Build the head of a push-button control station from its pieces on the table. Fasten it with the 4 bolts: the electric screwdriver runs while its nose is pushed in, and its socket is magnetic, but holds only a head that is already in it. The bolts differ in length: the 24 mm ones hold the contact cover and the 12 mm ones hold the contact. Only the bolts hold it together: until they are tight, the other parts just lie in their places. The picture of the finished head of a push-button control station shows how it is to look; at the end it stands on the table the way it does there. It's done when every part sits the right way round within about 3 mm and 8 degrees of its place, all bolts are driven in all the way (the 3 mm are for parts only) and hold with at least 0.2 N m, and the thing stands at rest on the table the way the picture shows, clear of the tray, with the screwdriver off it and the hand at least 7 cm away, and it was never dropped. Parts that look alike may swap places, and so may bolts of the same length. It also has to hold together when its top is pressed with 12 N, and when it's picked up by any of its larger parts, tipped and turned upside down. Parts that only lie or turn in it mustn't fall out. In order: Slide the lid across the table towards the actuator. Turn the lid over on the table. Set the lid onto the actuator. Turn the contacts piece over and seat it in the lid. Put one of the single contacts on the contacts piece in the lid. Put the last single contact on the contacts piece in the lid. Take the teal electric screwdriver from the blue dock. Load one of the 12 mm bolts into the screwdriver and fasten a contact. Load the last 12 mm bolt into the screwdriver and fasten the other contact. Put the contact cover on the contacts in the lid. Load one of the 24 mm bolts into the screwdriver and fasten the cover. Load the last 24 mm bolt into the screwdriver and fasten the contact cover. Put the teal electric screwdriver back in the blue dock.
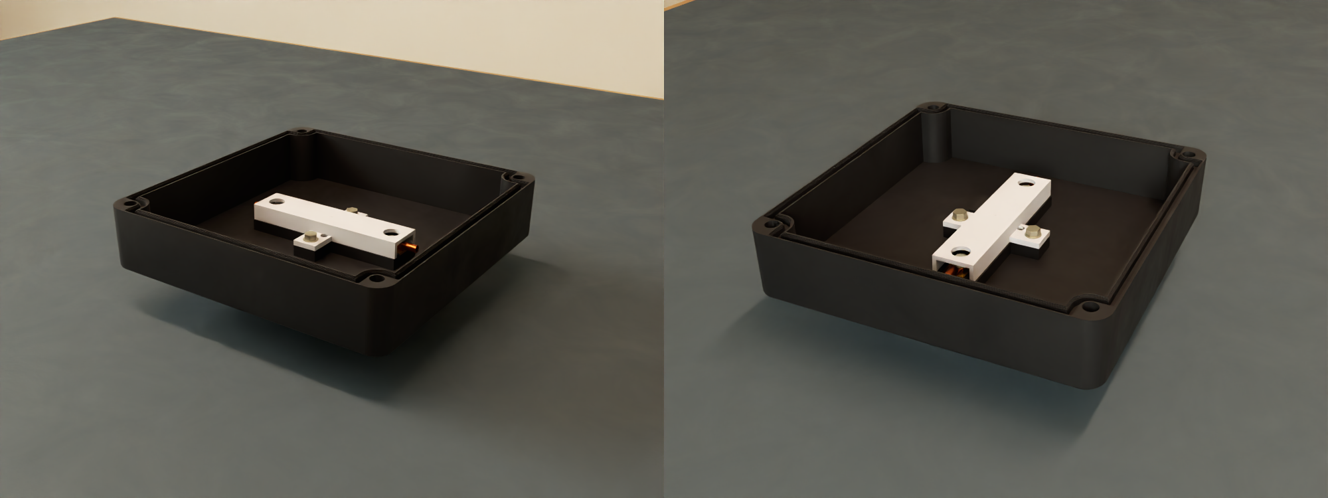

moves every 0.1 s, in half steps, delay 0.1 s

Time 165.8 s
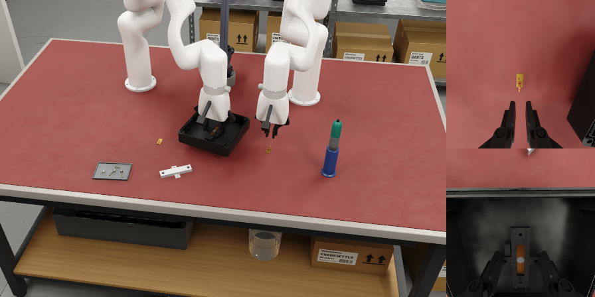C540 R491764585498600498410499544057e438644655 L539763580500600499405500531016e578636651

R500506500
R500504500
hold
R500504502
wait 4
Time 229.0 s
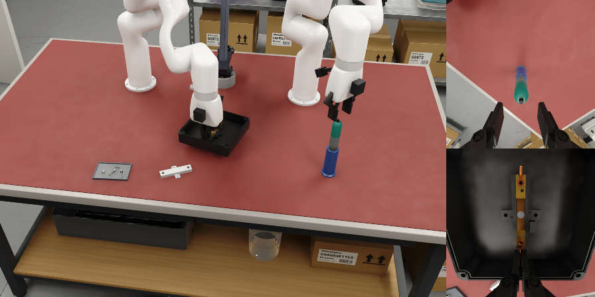C540 R484760570498600498590501457003e437646650 L584717545499600500580501560052e587637650

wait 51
R500504498
R500508496
R497512494
R497512494500500498500
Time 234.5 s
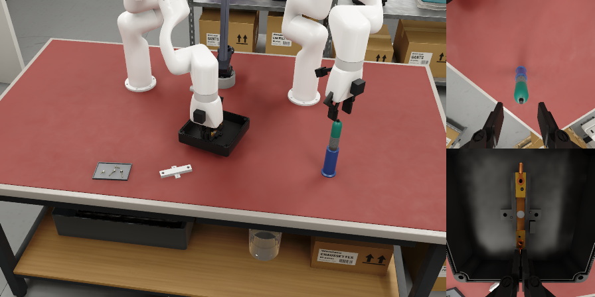C540 R484761570498600498590501457003e437646649 L584717545499600500580501560052e587637650

R498512496
R498510500
hold
R500502500
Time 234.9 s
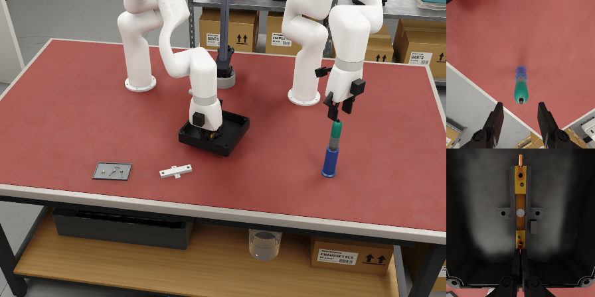C540 R484763569499600498590500457003e438647648 L584717545499600500580501560052e587637650

hold
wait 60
R500502500500500500514
R500502500500500500506
hold
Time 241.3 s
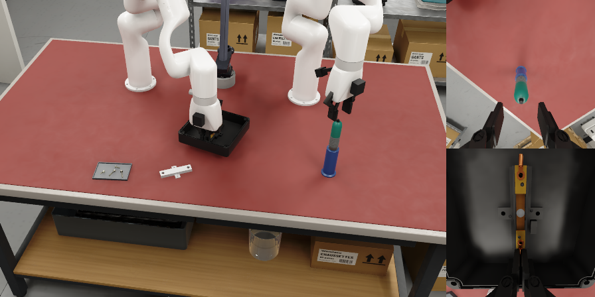C540 R484763569499600498590500457004e438647648 L584717545499600500580501560052e587637650

hold
R500496500
R500486500
R500474500
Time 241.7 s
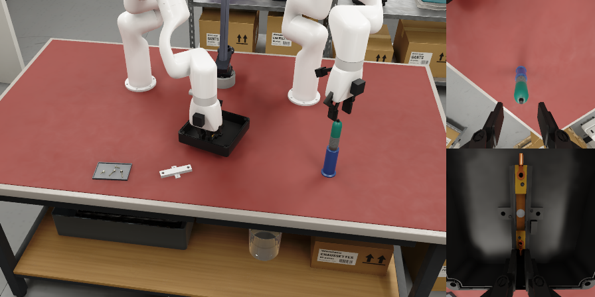C540 R484763569499600498590500457012e438647648 L584717545499600500580501560052e587637650

R502460498
R502450498
R502454500
R498468502
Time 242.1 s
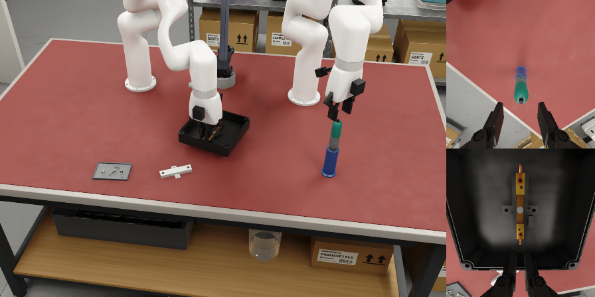C540 R484755569499600498590500457012e435645650 L584717545499600500580501560052e587637650

hold
R500492498
hold
hold
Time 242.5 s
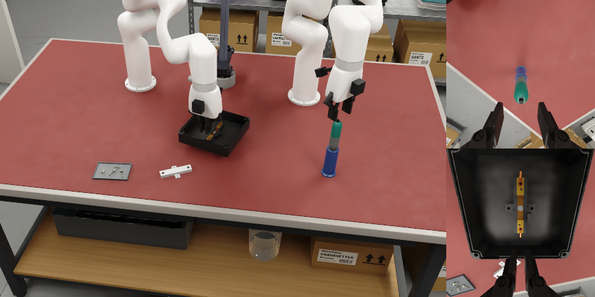C540 R484751569499600498590500457012e434644652 L584717545499600500580501560052e587637650

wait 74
R494500497
R485502493
R469504487
R452504480
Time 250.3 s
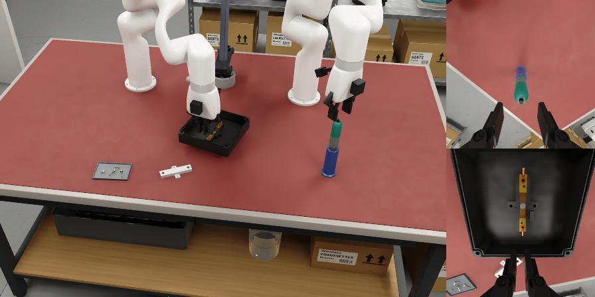C540 R482751568499600498590500457012e434644652 L584717545499600500580501560052e587637650

R435504472
R427508469
R414510466
R408510462
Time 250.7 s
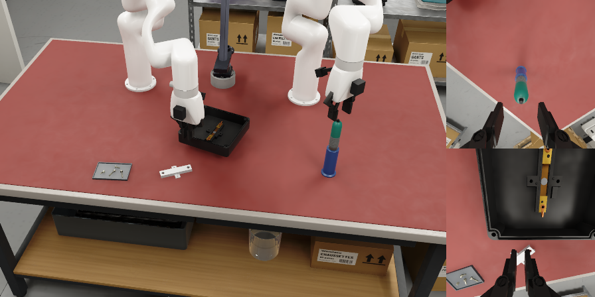C540 R467752562499600498590500457012e431643651 L584717545499600500580501560052e587637650

R410508462
R412510462502500500500
R412508460e494508478
R410510462
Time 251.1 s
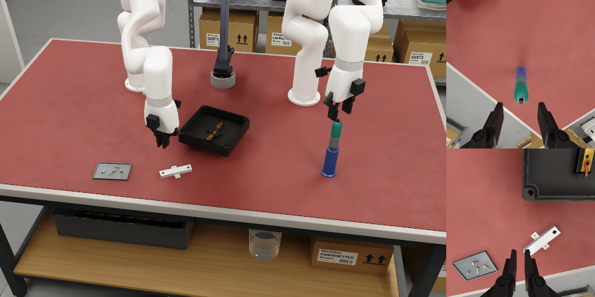C540 R448754554499600499590500457012e427644647 L584717545499600500580501560052e587637650

R410510464
R412508464
R414510464
R408510462500500500500
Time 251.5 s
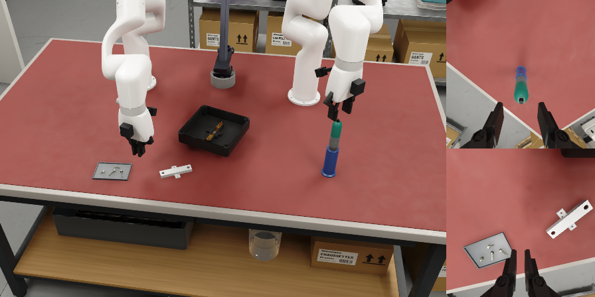C540 R429756546499600499590500457012e425646642 L584717545499600500580501560052e587637650

R408510462
R418508463
R433508470
R443506473
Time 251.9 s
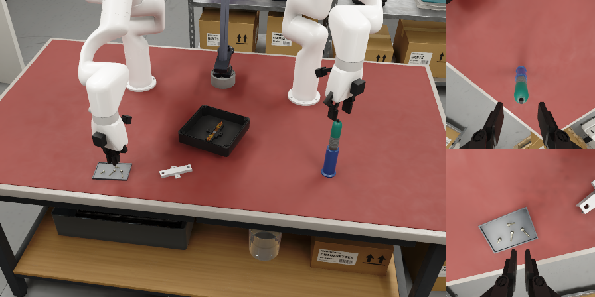C540 R411758538500600500590500457012e421651635 L584717545499600500580501560052e587637650

R460506482
R475504490
R489502495500500500500
hold
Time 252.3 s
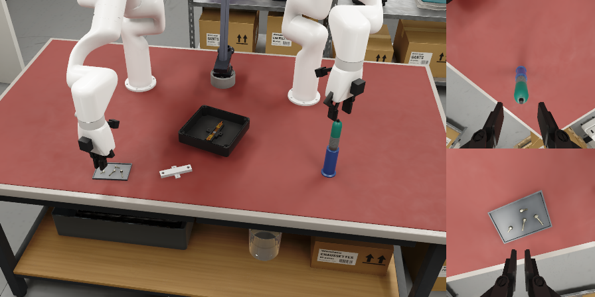C540 R403760535500600500590500457012e418653631 L584717545499600500580501560052e587637650

hold
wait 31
L500502500
L500510500
L500522502
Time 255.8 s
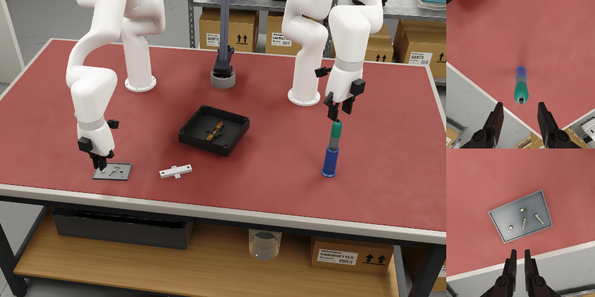C540 R403760535500600500590500457012e418654631 L584717545499600500580501560052e587637650

L500540502
L502556502
L500560502
L502556502
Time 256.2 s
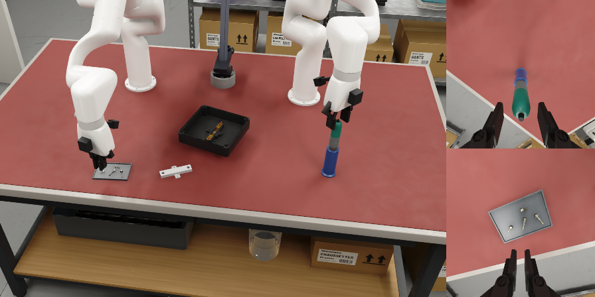C540 R403760535500600500590500457012e418654631 L584727545500600500580500560052e586637648

L500546502
L502532500
L500518498
L500512500
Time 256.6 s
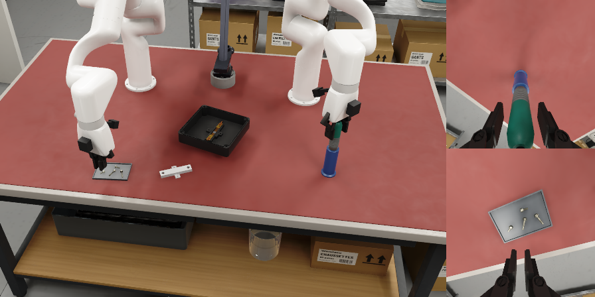C540 R403760535500600500590500457012e418654631 L585735545499600500580500560052e583637645

L500506500
hold
hold
L500498498500500500460
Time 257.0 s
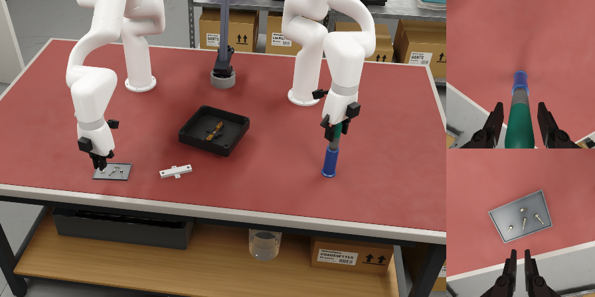C540 R403760535500600500590500457012e418654631 L585737545499600500580501560052e582637645

L498498500500500500460
L498500500500500500460
L500500500500502500460
L500500500500502500460
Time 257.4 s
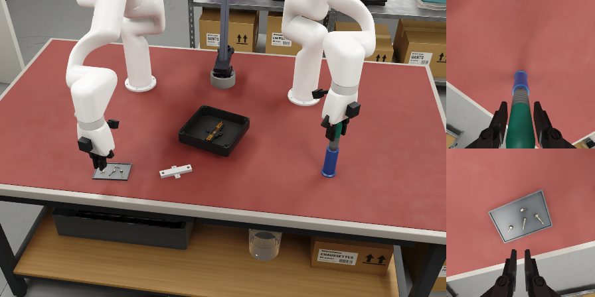C540 R403760535500600500590500457012e418654631 L584737545499600500580501560036e582637645

L500500500500500500500
hold
hold
hold
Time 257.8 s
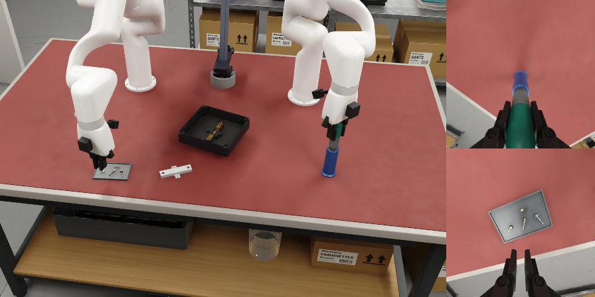C540 R403760535500600500590500457012e418654631 L584737545500600500580500560030e582637645

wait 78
R500500500500502500503
R498500502498506502503
R497500506496512502503
R495500509494520505494e515492511
